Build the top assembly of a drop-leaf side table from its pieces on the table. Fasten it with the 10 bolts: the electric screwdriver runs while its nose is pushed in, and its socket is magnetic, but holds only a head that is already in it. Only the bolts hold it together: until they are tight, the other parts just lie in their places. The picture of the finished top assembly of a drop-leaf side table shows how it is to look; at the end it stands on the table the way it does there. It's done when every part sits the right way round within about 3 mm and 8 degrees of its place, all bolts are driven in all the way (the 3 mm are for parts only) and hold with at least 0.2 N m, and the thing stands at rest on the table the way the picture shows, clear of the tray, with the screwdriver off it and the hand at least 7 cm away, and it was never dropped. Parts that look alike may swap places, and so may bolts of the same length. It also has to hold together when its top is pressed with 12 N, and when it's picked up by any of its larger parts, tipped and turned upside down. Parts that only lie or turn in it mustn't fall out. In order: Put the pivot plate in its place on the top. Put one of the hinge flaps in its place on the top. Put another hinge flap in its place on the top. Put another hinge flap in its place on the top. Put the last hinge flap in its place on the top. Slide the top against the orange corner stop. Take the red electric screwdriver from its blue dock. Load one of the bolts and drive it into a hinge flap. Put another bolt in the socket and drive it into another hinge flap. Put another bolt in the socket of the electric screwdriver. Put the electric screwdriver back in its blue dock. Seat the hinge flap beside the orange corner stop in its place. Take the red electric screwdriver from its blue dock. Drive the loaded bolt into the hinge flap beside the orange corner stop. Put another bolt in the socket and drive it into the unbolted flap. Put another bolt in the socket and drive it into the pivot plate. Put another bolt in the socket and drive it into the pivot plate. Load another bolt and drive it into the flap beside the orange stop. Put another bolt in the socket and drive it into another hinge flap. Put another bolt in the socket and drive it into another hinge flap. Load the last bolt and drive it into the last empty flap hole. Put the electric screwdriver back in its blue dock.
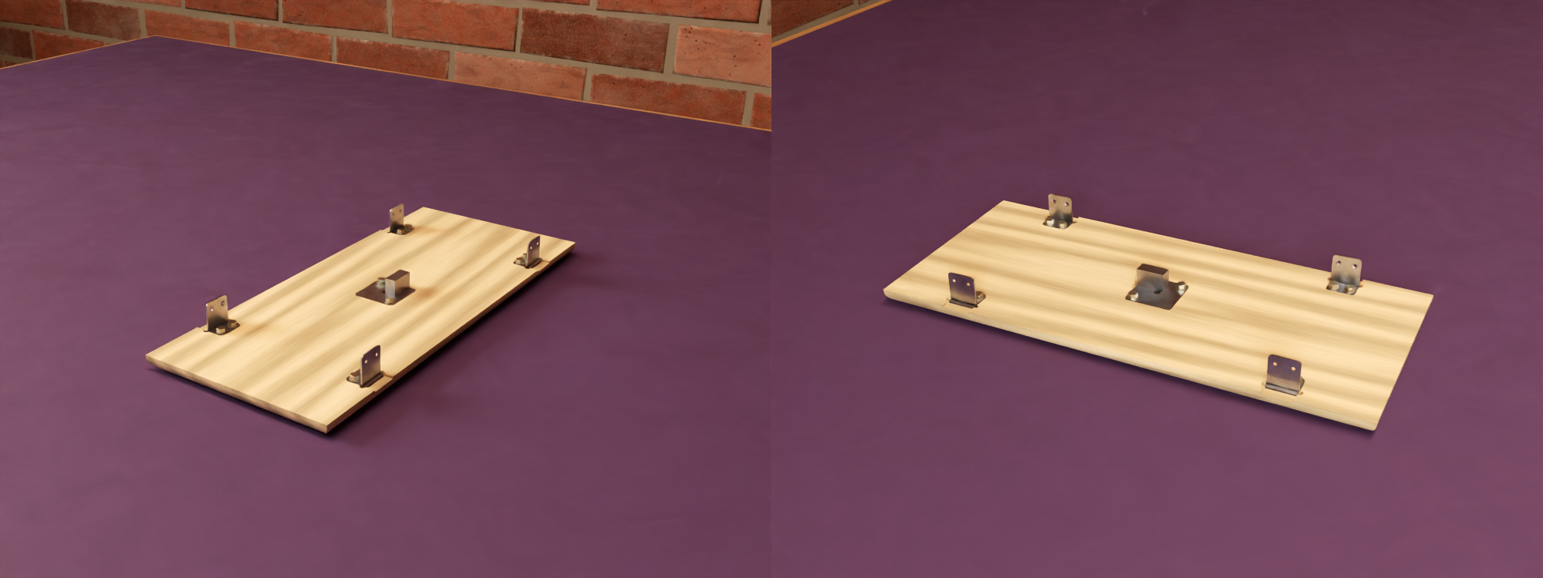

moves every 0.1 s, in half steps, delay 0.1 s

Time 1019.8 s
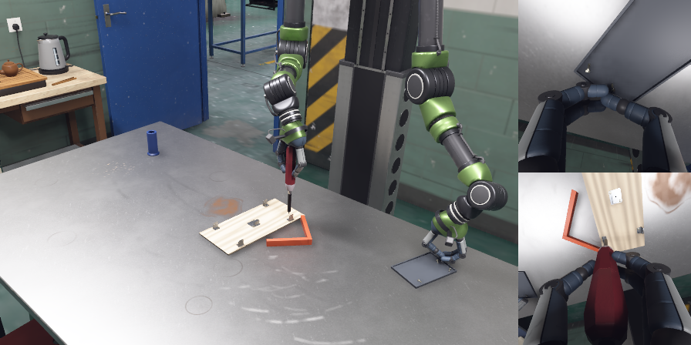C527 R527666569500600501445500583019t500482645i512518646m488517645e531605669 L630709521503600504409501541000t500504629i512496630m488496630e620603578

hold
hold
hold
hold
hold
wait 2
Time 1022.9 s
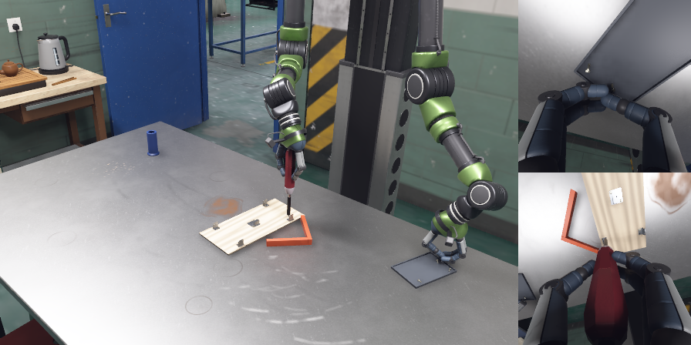C527 R527669568500600501445500583019t500482645i512518646m488517645e531605668 L630709521503600504409501541000t500504629i512496630m488496630e620603578

R500502503
hold
R500500503
hold
hold
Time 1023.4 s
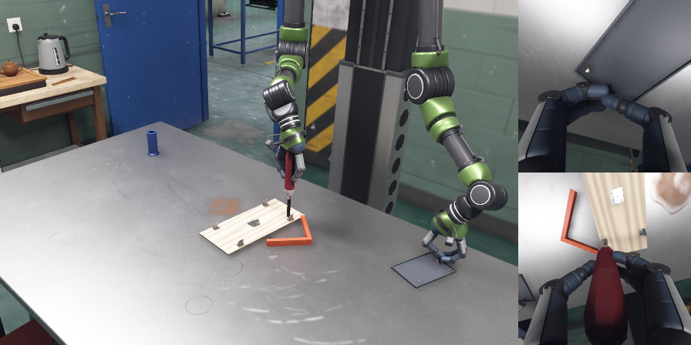C527 R527670568500600501445500583019t500482645i512518646m488517645e531605668 L630709521503600504409501541000t500504629i512496630m488496630e620603578

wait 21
R500498503
hold
R500500503
hold
R499500502
hold
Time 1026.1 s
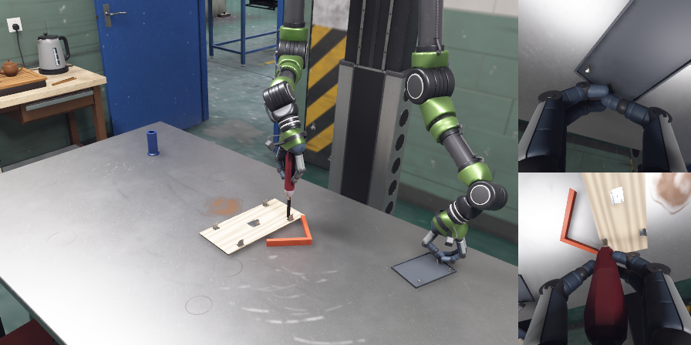C527 R527671568500600501445500583019t500482645i512518646m488517645e531605668 L630709521503600504409501541000t500504629i512496630m488496630e620603578

hold
R502500501
R502498504
R503498505
R502498507
R499498507
R496498505
